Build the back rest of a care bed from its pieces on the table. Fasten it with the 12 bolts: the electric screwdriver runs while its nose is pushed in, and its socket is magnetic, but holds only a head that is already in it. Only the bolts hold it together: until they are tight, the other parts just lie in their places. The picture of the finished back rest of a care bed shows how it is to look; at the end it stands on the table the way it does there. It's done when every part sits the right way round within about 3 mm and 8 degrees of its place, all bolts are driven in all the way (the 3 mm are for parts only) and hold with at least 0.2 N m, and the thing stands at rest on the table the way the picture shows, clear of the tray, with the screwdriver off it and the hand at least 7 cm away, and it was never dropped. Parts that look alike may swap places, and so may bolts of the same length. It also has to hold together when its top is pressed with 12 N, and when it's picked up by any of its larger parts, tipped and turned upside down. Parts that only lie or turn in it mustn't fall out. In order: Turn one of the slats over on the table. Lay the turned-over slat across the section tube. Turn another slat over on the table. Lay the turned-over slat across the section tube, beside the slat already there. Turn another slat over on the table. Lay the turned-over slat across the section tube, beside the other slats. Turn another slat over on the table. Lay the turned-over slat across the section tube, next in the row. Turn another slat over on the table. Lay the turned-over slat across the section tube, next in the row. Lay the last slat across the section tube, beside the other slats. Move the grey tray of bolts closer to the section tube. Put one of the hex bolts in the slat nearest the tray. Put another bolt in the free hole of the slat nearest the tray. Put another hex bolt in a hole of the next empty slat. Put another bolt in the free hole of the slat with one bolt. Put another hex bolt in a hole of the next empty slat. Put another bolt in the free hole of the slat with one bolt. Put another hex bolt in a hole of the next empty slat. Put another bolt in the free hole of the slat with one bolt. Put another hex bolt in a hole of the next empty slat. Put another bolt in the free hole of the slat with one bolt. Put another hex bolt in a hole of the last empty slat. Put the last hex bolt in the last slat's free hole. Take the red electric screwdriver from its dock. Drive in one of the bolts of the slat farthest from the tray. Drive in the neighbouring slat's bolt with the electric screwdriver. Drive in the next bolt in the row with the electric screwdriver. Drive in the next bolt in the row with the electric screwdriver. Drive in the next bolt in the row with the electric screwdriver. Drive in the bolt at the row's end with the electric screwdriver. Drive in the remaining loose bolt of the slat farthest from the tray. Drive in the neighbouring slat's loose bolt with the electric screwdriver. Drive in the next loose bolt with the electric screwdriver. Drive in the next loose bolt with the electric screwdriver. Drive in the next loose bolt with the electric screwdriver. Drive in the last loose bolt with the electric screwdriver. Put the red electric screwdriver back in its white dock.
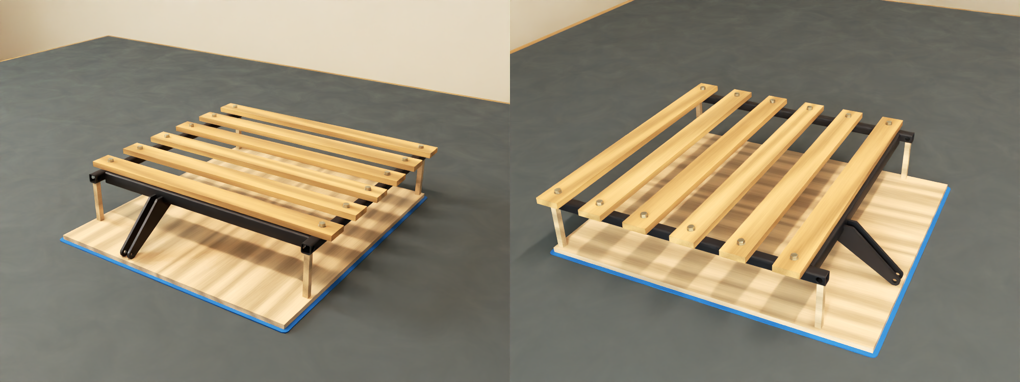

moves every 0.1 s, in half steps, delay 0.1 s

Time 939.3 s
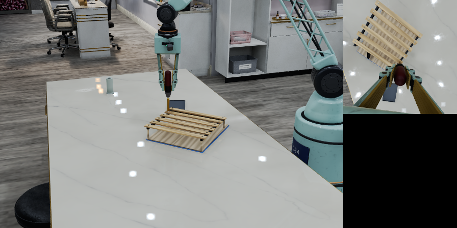C522 R494647699499600503400499501032e585489678

hold
hold
hold
R500506500
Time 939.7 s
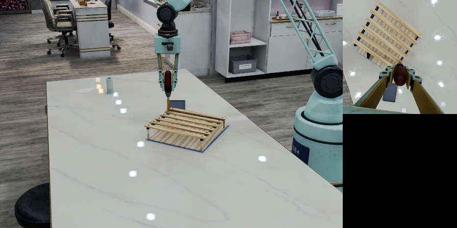C522 R494647699499600503400499501032e585489678

hold
hold
hold
hold
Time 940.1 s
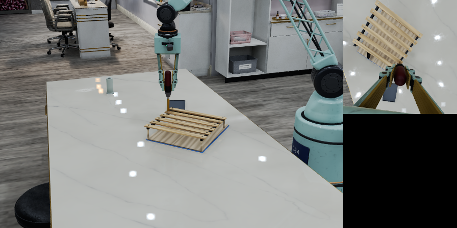C522 R494647699499600503400499501032e585489678

hold
hold
hold
R500504500
